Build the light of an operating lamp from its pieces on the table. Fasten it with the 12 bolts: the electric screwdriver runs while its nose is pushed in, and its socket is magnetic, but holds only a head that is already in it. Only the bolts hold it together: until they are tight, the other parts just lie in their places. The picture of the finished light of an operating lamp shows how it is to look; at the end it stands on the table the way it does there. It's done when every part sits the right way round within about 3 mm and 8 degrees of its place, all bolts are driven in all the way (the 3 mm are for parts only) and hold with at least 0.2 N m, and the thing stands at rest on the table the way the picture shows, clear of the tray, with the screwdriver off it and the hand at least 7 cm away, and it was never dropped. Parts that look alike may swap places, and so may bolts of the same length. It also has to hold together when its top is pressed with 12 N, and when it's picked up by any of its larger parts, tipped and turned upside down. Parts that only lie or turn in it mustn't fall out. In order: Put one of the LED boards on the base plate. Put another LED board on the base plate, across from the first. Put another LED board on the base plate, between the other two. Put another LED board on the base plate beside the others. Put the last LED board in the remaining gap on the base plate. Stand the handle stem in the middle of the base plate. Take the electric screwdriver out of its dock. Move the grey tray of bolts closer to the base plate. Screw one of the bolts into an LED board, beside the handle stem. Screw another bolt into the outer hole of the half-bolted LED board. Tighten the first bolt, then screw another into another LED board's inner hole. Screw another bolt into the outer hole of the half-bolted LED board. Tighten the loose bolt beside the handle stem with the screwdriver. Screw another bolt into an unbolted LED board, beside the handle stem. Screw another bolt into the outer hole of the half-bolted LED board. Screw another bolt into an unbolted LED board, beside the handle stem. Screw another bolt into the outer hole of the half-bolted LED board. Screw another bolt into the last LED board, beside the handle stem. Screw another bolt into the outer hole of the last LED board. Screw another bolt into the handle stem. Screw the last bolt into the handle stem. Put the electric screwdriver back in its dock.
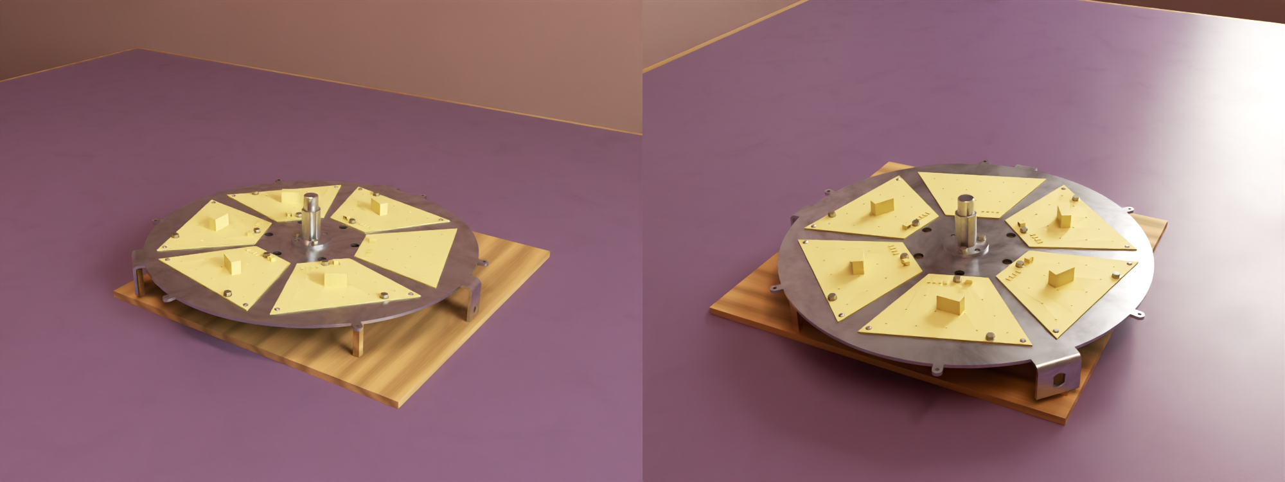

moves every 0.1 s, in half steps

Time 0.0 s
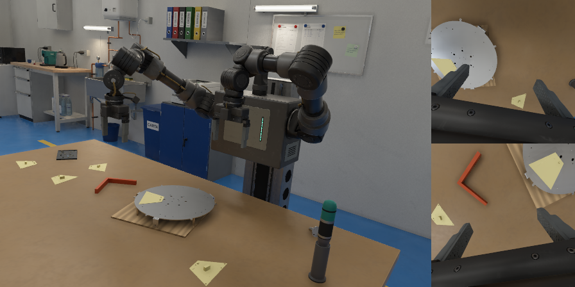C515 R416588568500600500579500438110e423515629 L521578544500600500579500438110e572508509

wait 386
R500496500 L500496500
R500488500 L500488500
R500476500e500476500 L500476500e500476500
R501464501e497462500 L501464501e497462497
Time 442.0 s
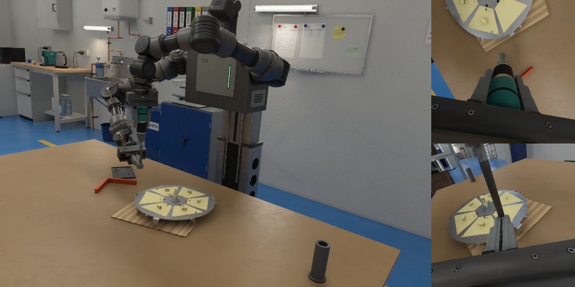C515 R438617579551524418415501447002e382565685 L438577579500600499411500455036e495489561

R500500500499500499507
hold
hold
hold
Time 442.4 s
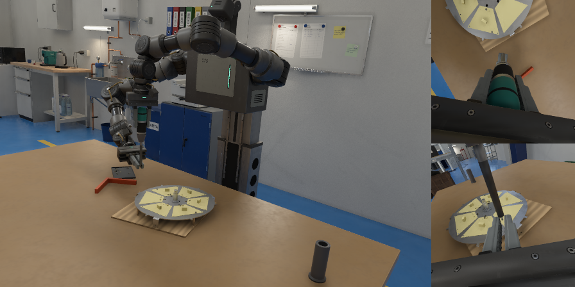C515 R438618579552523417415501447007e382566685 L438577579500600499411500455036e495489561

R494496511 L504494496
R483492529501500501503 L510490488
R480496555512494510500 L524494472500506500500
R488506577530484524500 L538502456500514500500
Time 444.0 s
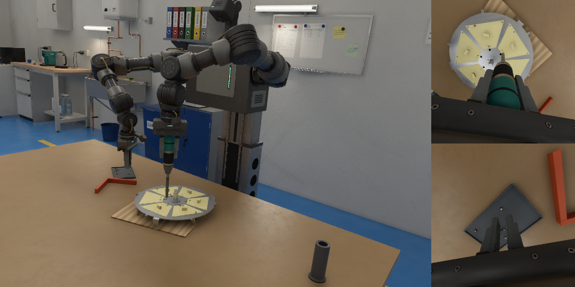C515 R412638632501600500483500401012e374531666 L470594540500600500401499488036e524495534

R494538505 L497526500
hold
R503504500
hold
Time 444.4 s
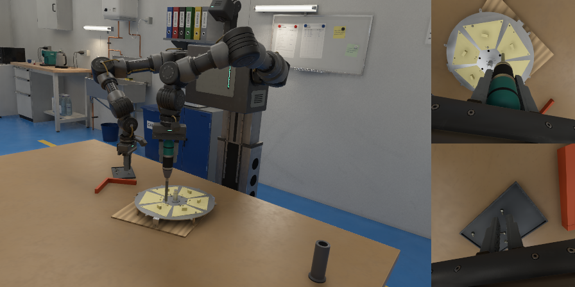C515 R412642632500600500485500401012e376534664 L469597540499600500401499488036e524497534

hold
hold
hold
hold
hold
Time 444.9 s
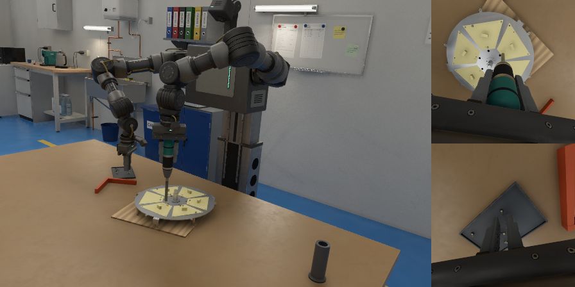C515 R412642632500600500485500401012e376534664 L469597540499600500401499488036e524497534

hold
hold
hold
hold
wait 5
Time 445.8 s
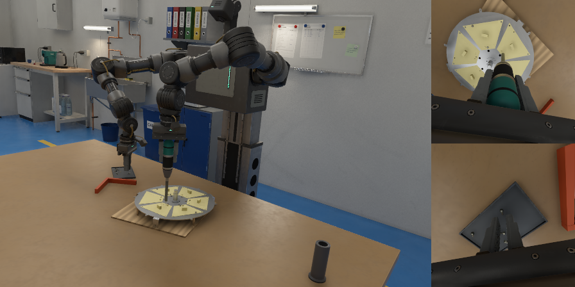C515 R412642632500600500485500401012e376534664 L469597540499600500401499488036e524497534

hold
hold
hold
hold
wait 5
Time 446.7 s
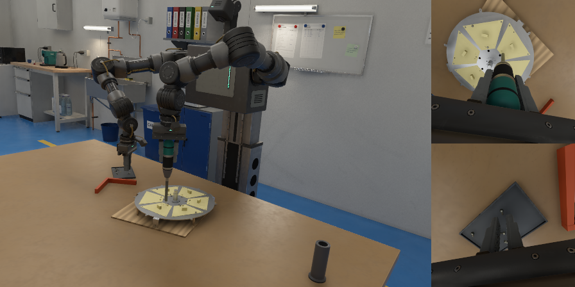C515 R412642632500600500485500401012e376534664 L469597540499600500401499488036e524497534

hold
hold
hold
hold
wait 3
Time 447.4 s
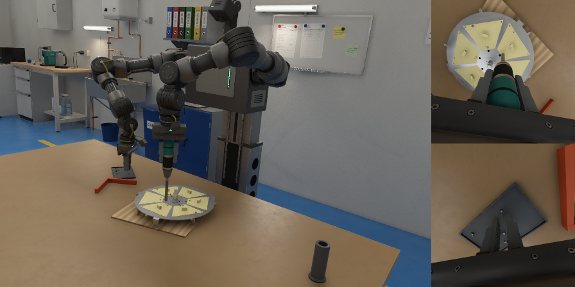C515 R412642632500600500485500401012e376534664 L469597540499600500401499488036e524497534

hold
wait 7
R500510500 L501500501
R500522500 L501504501
R501528501 L501506501
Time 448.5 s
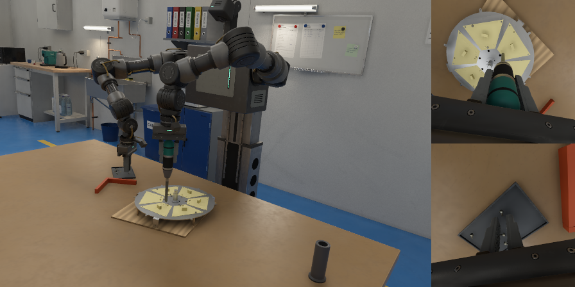C515 R412644632500600500485500401012e376536664 L470597540499600500401499488036e524497534

R501522501
R499512501 L500500503
L500500503
hold
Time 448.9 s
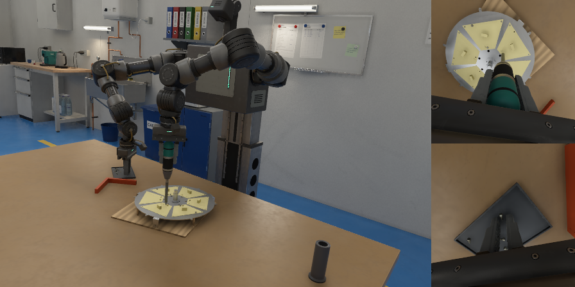C515 R412647632500600500485500401012e376538664 L469598540499600500401499488036e523498534

hold
L499498499
L500498497
L501500499
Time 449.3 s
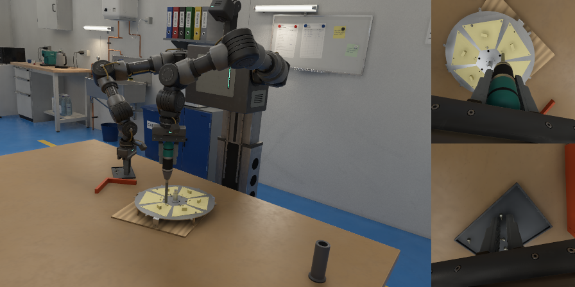C515 R412647632500600500485500401012e376538664 L469598540500600500401500488036e523498534

L504500502
hold
L501498504
L497498503
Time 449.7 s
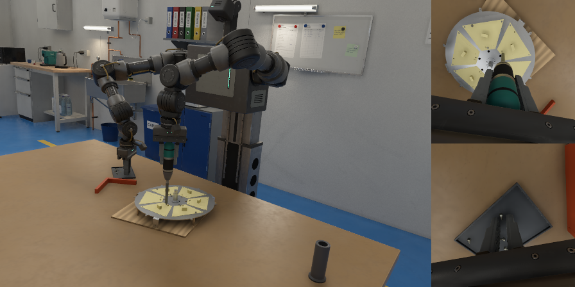C515 R412647632500600500485500401012e376538664 L470599540499600500401499488036e524498533

L496498501
hold
L501498499
hold
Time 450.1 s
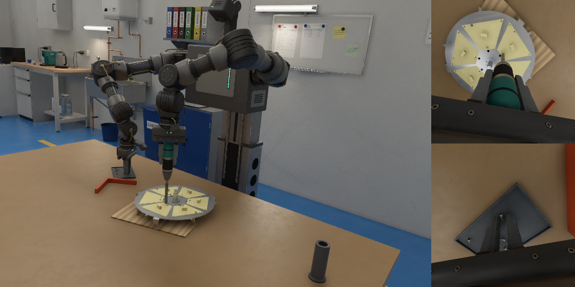C515 R412647632500600500485500401012e376538664 L469599540500600500401500488036e523499534

L503500500
hold
hold
hold
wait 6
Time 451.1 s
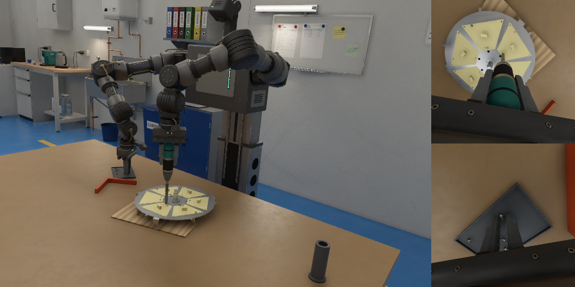C515 R412647632500600500485500401012e376538664 L470599540499600500401499488036e523499533

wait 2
R501502501500500500488
L499500501
L499502501
L501506501
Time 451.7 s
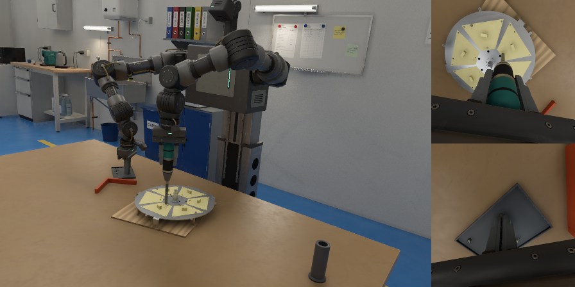C515 R412647632500600500485500401001e376538664 L470600540500600500401500488036e523499533

L501508501
L500510500
L500510500
L500510500
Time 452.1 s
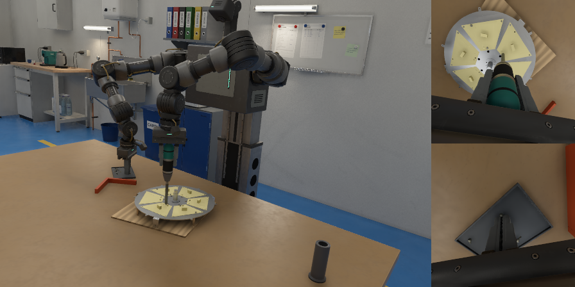C515 R412647632500600500485500401002e376538664 L470600540500600499401499488036e523500533

L500510500
hold
hold
hold
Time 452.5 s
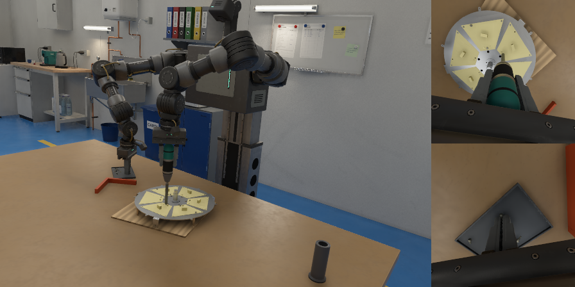C515 R412647632500600500485500401002e376538664 L470601540500600499401500488036e523500533

L501508499
hold
hold
L500508500
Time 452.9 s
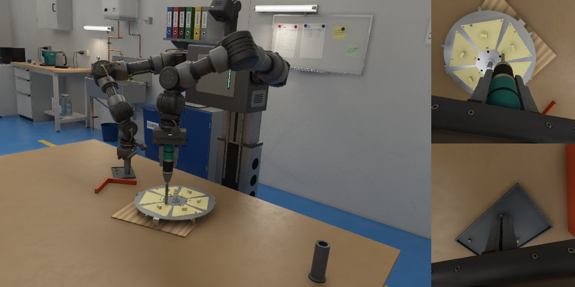C515 R412647632500600500485500401002e376538664 L470601540499600499401499488036e523500533

hold
L500508500
hold
hold
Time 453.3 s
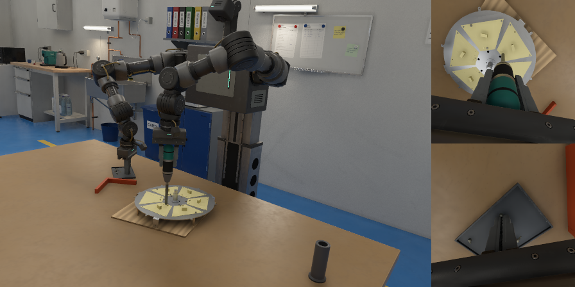C515 R412647632500600500485500401002e376538664 L470601540500600499401499488036e523500533

hold
L500508500
hold
hold
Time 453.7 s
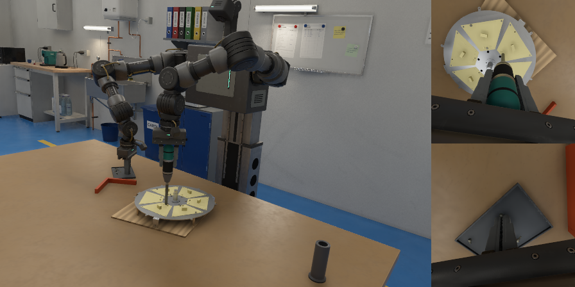C515 R412647632500600500485500401002e376538664 L470601540500600499401499488036e523500533

hold
L500508500
hold
hold
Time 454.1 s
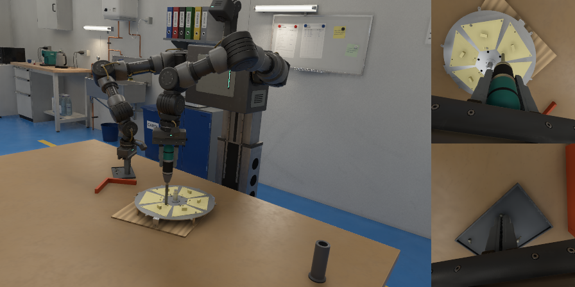C515 R412647632500600500485500401002e376538664 L470601540500600499401499488036e523500533

hold
L501508499
hold
hold
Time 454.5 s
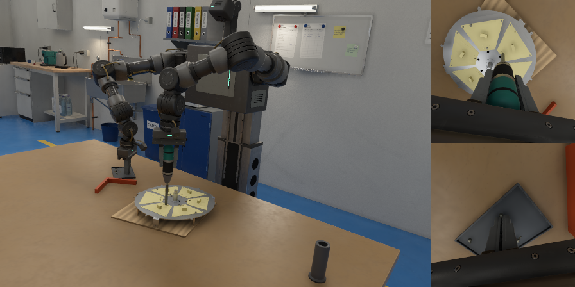C515 R412647632500600500485500401002e376538664 L470601540499600499401499488036e523501533

L500508500
hold
L500508500
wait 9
R499500499
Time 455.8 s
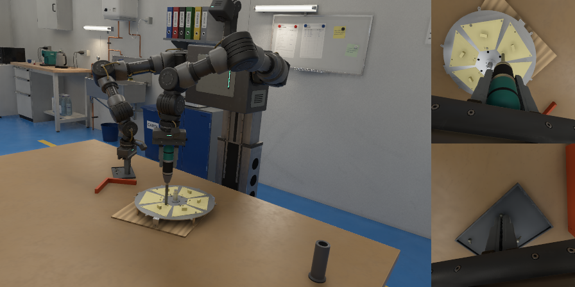C515 R412647632500600500485500401002e376538664 L470602540500600499401499488036e523501533

R499486499 L500498500
R500464497 L500486500
R513442491497512491500 L501470499
R530432483495528480500 L500452500
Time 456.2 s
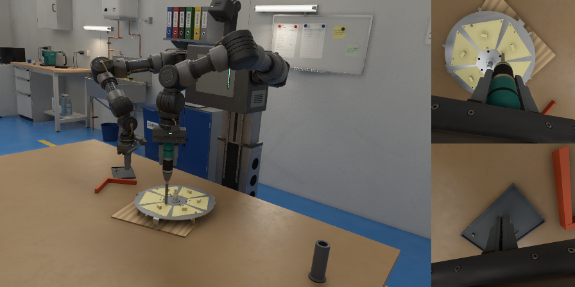C515 R414639631504600499480500402002e375534665 L470598540500600500401500488036e523499533

R554440464487544463500 L491430514500506500500
R573458443479552448500 L478424532500516500500e486444524
R578472422471552440500 L459436552500526500500
R572478408464550435500 L443458570500536500500
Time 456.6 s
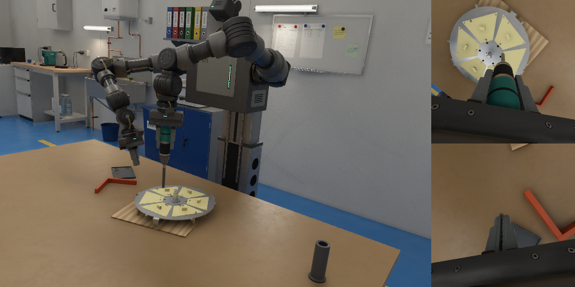C515 R427631619533592479449499414002e372534675 L464585547499600500400499500036e521490537

R560476394455546435500 L435474580500540500500
R548474387450542438500 L432478583500542500500
R531470386442540442500e521588554 L432476583500542500500e433480563
R512470393438540446500 L435476583500542500500
